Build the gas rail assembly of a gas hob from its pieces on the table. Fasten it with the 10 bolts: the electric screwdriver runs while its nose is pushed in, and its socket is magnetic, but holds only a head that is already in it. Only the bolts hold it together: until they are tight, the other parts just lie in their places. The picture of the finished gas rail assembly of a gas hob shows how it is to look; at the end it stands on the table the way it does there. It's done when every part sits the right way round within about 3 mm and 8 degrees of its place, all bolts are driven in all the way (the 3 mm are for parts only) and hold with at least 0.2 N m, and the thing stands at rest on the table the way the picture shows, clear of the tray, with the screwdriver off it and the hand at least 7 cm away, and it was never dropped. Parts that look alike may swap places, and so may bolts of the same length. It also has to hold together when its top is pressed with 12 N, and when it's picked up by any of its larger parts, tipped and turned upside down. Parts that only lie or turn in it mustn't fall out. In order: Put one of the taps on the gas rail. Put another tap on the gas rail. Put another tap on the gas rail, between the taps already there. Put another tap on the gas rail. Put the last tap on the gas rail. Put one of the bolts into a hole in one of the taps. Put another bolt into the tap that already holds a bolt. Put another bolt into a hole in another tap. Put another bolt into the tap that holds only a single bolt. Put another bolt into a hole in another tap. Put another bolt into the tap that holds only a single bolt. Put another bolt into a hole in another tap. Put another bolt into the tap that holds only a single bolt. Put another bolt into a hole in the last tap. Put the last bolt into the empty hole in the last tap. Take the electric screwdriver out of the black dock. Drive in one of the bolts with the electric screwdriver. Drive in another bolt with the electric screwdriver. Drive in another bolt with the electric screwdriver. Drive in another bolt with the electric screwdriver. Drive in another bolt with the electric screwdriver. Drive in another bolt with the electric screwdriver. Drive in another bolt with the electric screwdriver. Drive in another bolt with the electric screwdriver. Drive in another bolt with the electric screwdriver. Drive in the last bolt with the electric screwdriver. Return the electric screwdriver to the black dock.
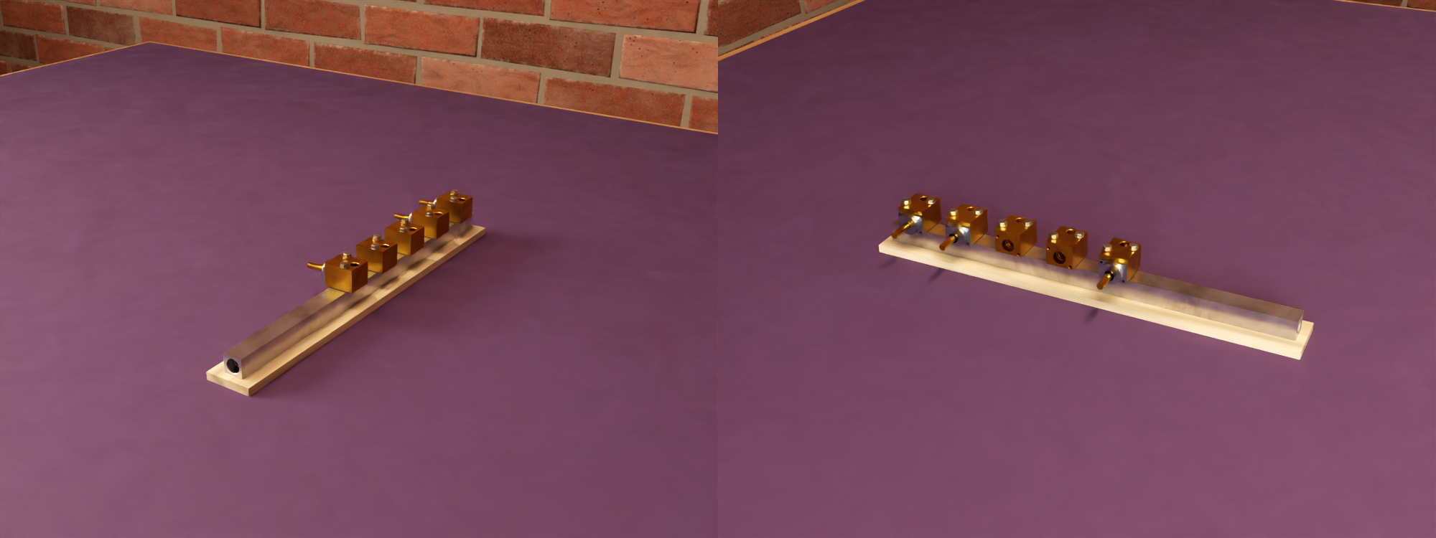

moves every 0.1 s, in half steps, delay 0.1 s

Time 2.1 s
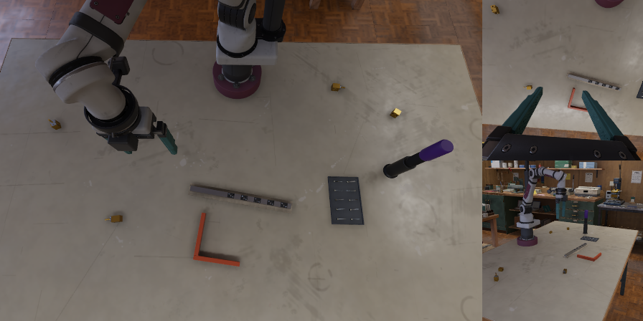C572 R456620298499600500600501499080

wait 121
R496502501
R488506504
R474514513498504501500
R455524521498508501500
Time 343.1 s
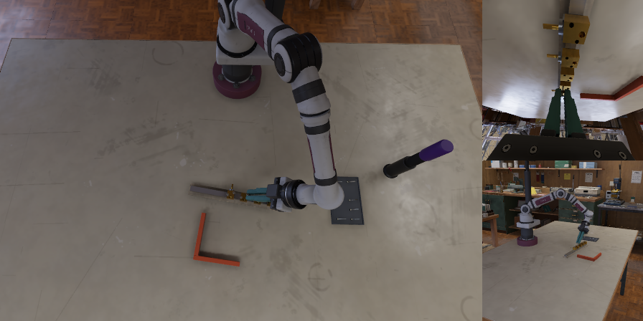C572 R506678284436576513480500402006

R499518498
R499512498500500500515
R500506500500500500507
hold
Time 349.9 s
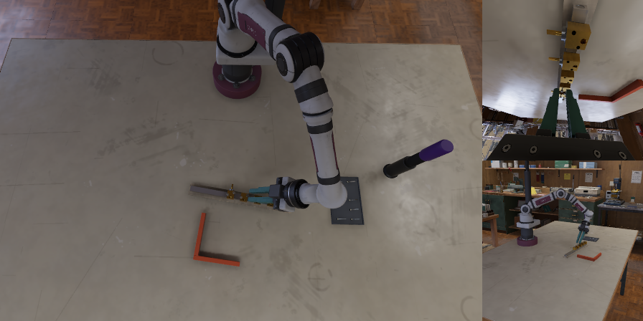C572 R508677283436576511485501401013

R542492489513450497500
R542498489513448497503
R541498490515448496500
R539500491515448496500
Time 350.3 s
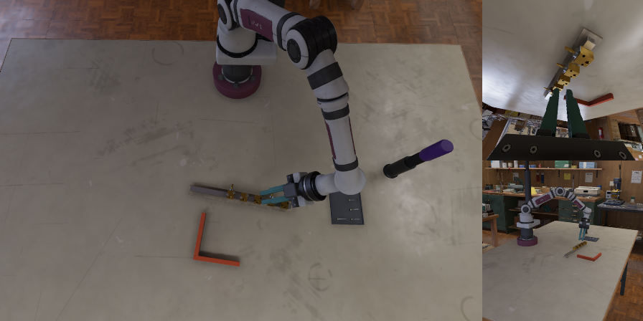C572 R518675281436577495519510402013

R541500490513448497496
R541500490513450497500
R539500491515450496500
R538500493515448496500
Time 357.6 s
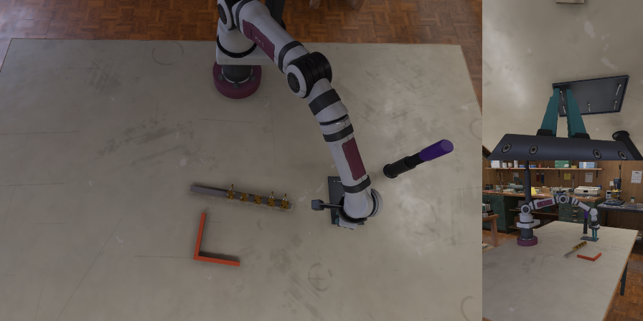C572 R575690270517598496525500597012

R500498510
hold
hold
hold
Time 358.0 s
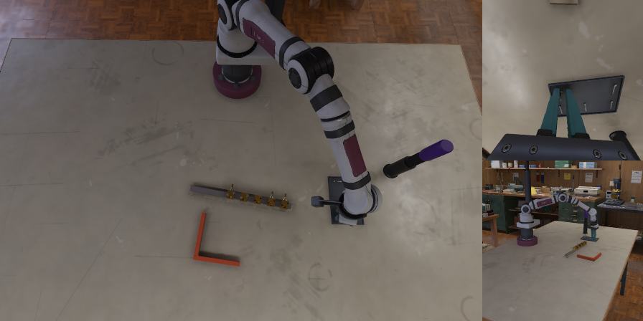C572 R575690272517598496525500597012

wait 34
R500498500500500500516
R500492500
R500488500
R500486500
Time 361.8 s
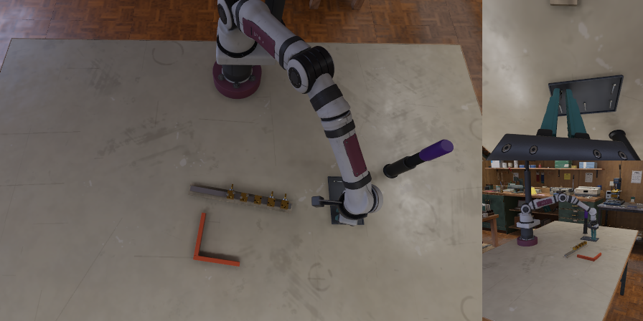C572 R575689272517598496525500597019

R500486500
hold
hold
hold
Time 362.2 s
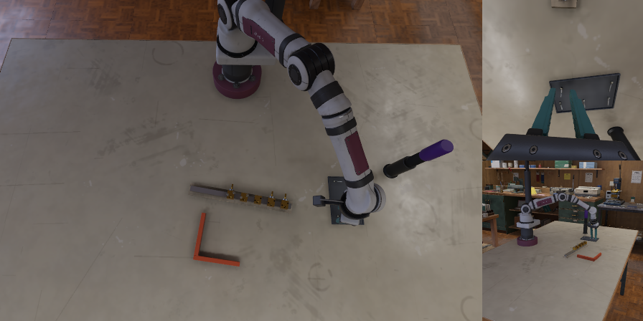C572 R575687272517598496525500597028

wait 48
R500496500
R500490500
R508480509500492503500
R516468520501484504500
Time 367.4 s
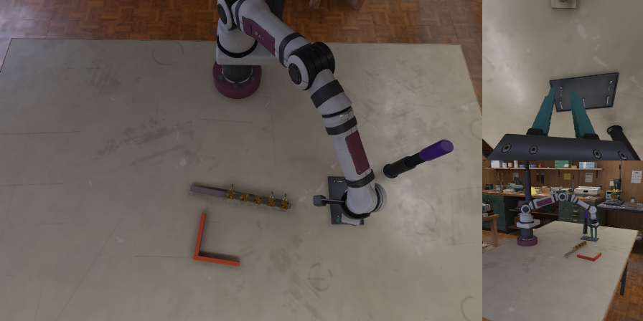C572 R575685272517598496524500597028

R529476536501470507500
R540496550500458510500
R535518544500460510500
R523534528501470507488
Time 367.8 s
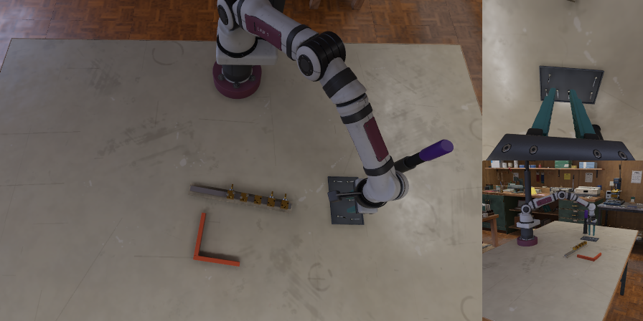C572 R582682280512599499500501600028

R510534512501484504500
R504522505
hold
R500502500499500498500
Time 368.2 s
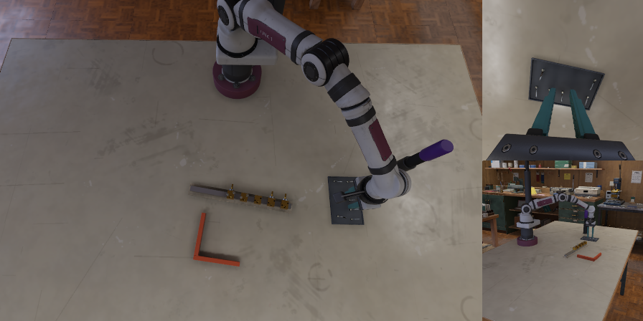C572 R584688283509600501490500600028

hold
hold
hold
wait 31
R500504500
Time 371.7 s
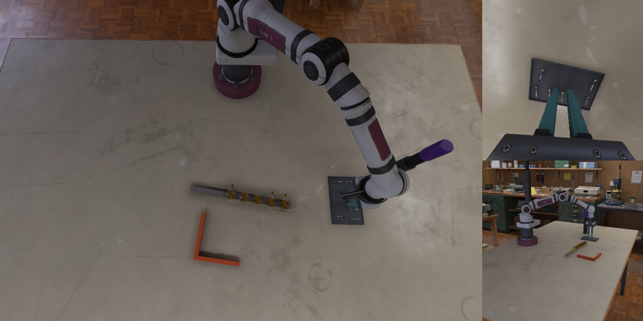C572 R584688283509600500490500600016

R500508500
R500512500
R500512500
R500510500
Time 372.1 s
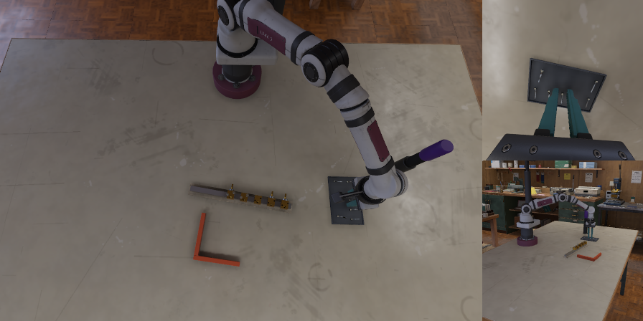C572 R584690283509600501490500600016

R500506500
hold
hold
R501500502500500500484
hold
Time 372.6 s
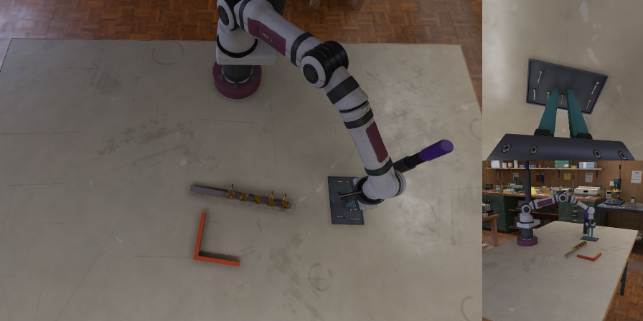C572 R584691283509600500490500600016

R502500499
hold
hold
hold
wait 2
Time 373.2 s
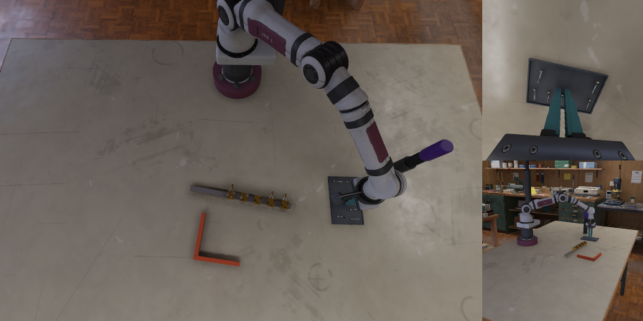C572 R584691283509600501490500600006

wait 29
R500496500
R497486500
R484470500498500507500
R464458500497498518500
R442458501494496533500
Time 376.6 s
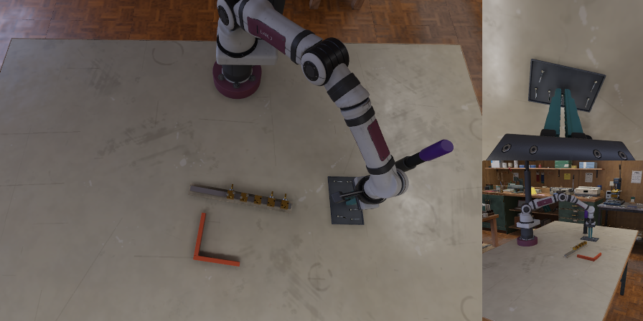C572 R583688283508600500490501600006

R422466499492494548500
R413472498490494554500
R412476499487494557500
R409478502488494558500
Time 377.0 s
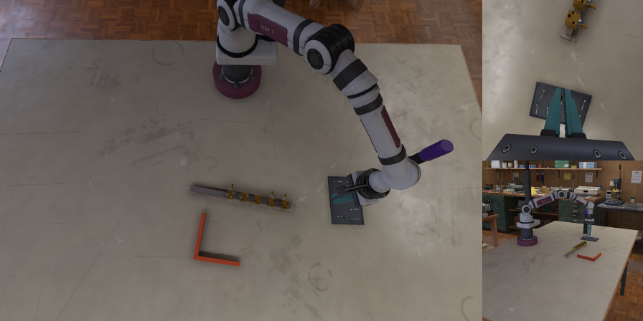C572 R568680282479598494486503599006

R409478502488494558500
R409478499488494558500
R409478499487492557500
R412480499487492557500
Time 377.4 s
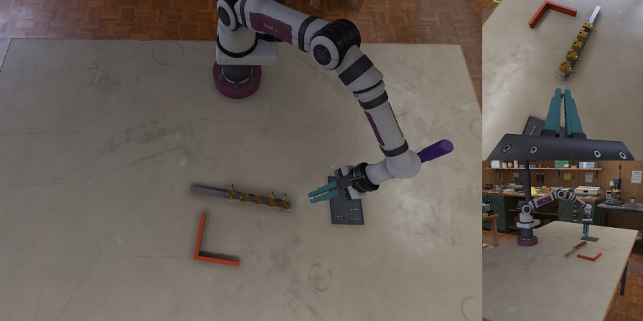C572 R548675282443581484479505598006

R412478499487494557500
R412478499487494557500
R412480499487494557500
R412486499488494556500
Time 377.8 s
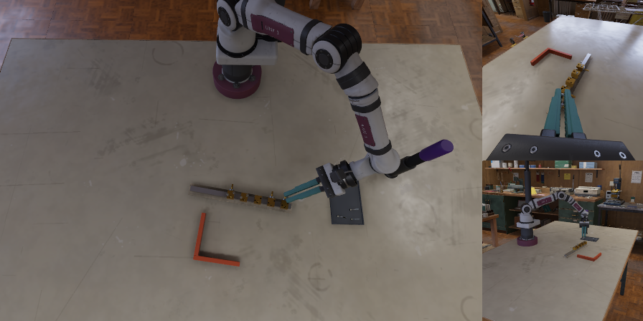C572 R530671282418551473472504596006

R416494498489496547500
R436512500494496531500
R457526501497498515500
R480524501498500507500
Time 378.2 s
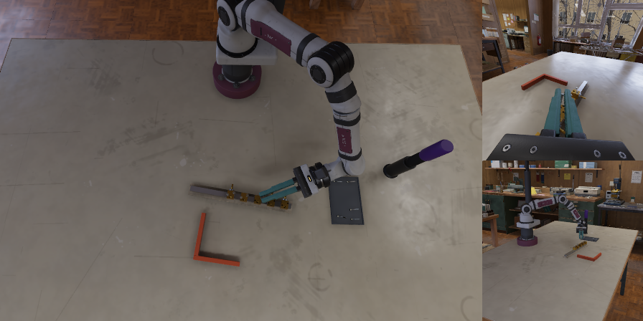C572 R513670281408521468467501594006

R494514499500500503500
hold
hold
hold
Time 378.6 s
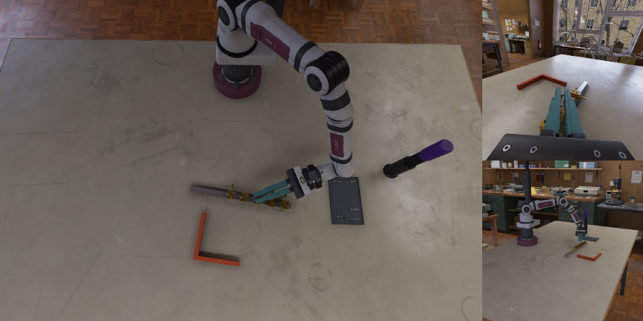C572 R510673282407517467467500594006

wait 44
R500502500506500501500
R500504500514500502500
hold
hold
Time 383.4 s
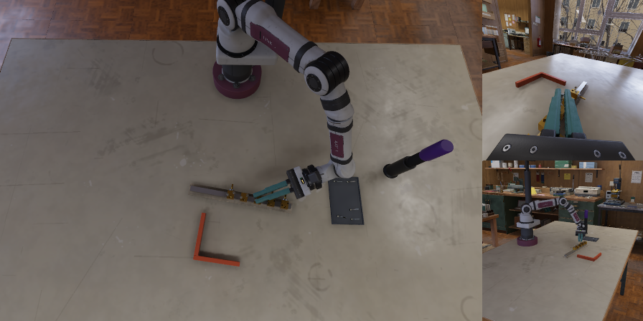C572 R510674282407519469467495594006

R502500499
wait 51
R498500501
R498502501
R500506500
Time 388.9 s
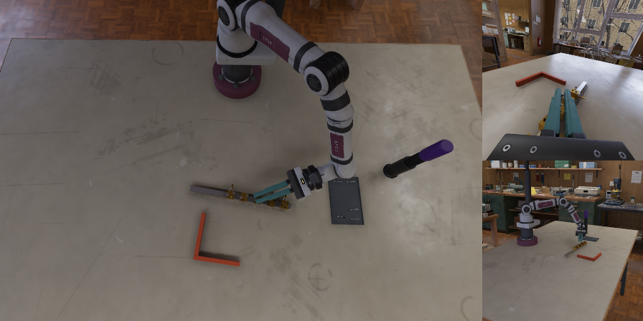C572 R510674282407519469467494594006

R500508500
R500506500
hold
hold
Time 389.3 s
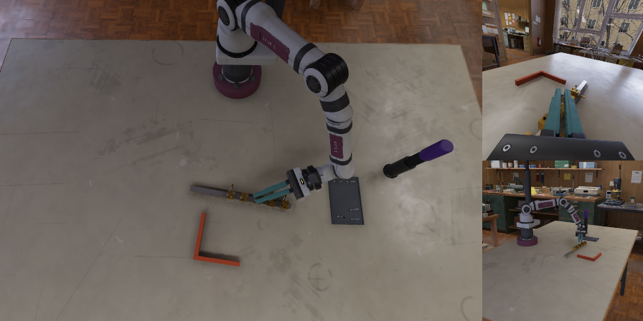C572 R510675282407519469467494594006

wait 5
R500502500
R500508500
R500514500
R500516500
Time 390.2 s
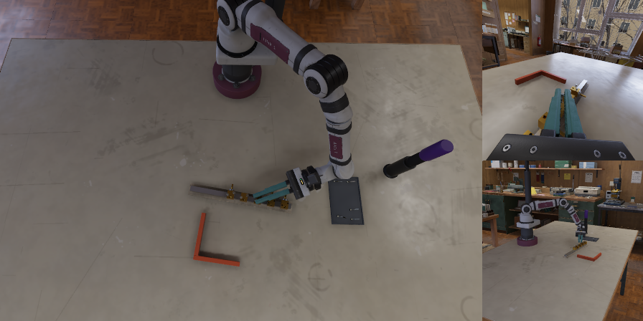C572 R510676282407519469467494594006

R500516500500500500515
R500510500500500500507
hold
hold
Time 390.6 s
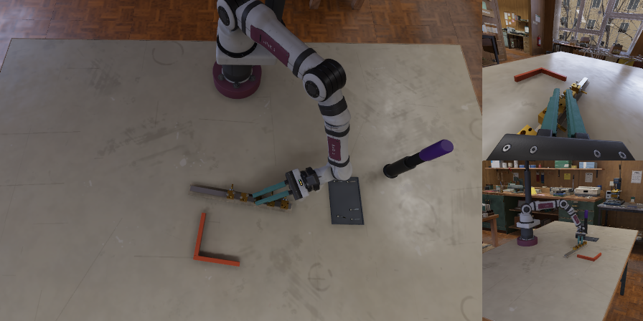C572 R510679282407518469467494594019

hold
hold
hold
hold
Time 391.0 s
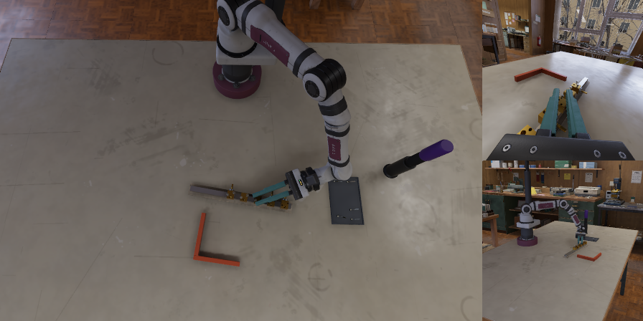C572 R510679282407519469467494594013

hold
hold
hold
hold
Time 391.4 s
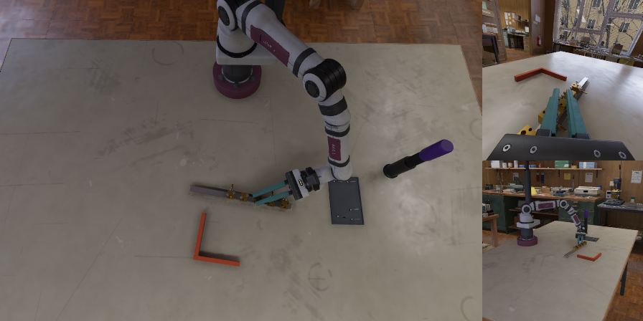C572 R510679282407519469467494594013

hold
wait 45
R500498500
R500494500
R507482499500500497500
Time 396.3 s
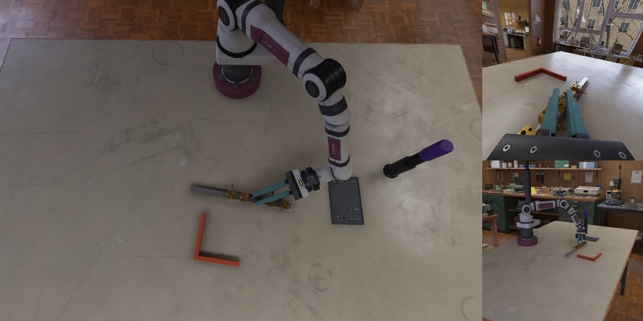C572 R510678282407519469467494594013

R519466498501502494500
R539468494500506484500
R561480489501512469500
R572492488500514456500
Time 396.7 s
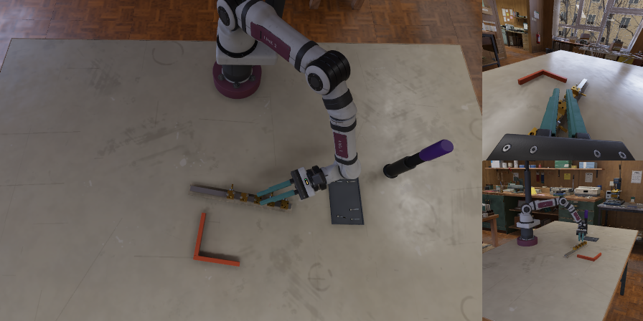C572 R515673281408524470469496595013

R574498489501516450500
R572500488501516450500
R571502486501516450500
R573502485503516449500
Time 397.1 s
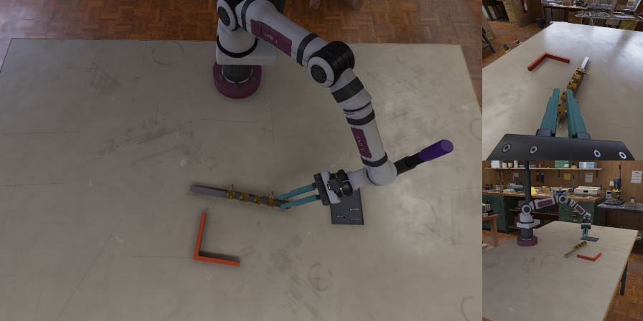C572 R530672279418554481480504598013

R574502487501516448500
R574502487500514449500
R572502488500516449500
R572506488501516448500
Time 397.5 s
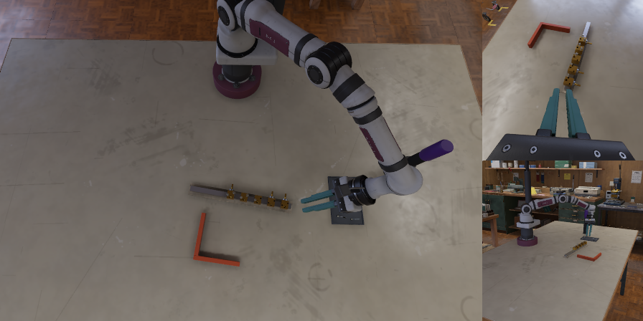C572 R546673276441580490494508599013

R572508488503516449500
R570514488503516449500
R570522488500516449500
R564532487500516449500
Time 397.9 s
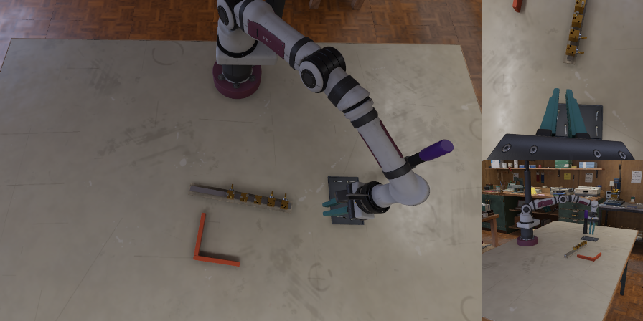C572 R562675274473596496509506599013

R557542488501516450500
R542548492500512462500
R523548494500508477500
R507538497
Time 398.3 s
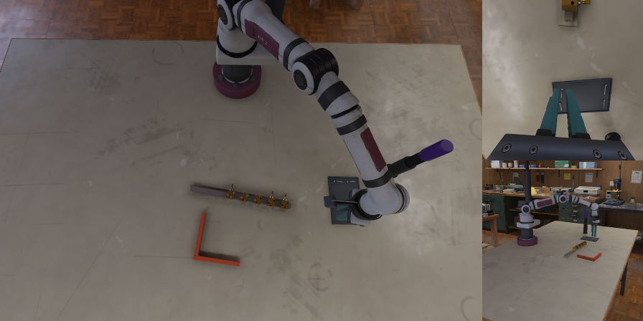C572 R574683272504600498521501598013

R502524499
hold
R500504500
hold
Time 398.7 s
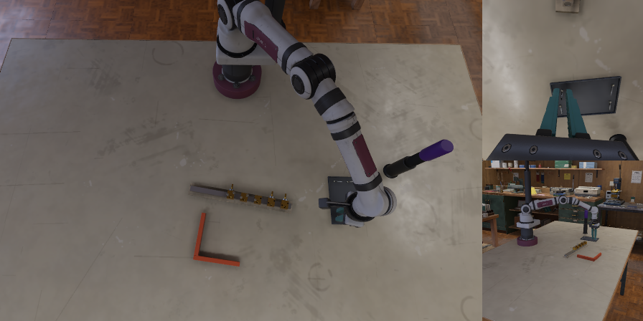C572 R575688271508600498522500597013

hold
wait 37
R500502500
R502510499
R502516499
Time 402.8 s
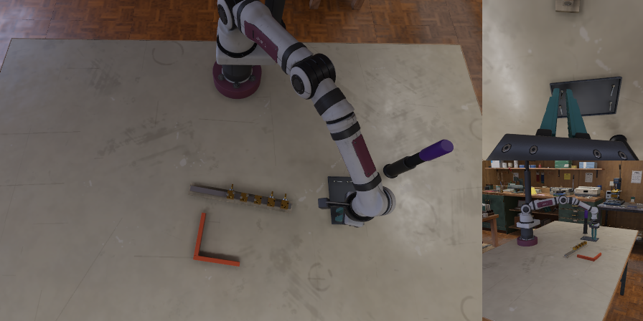C572 R575689271508600497522501597013

R500514500
hold
R499502498
hold
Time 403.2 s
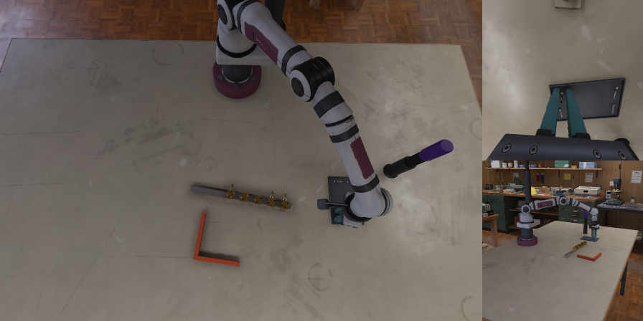C572 R575691271508600498522500597013

R500500500500500500487
hold
hold
hold
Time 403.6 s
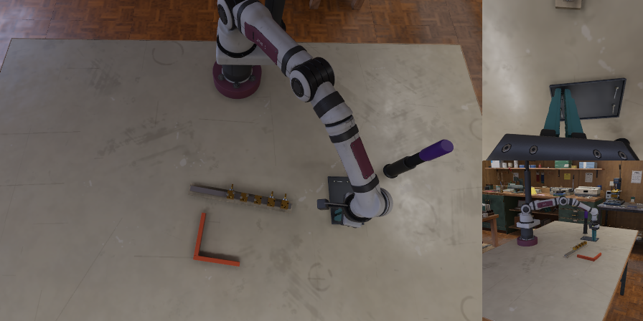C572 R575691271509600498522500597006

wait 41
R500494500
R494486499500500503500
R480470504499496511500
R463460509499492521500
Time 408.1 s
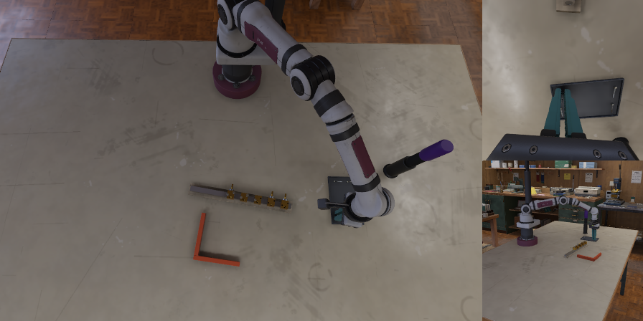C572 R574689271507600497522501598006

R446464513499488537500
R437472515499486550500
R433476516497486557500
R430480515497486557500
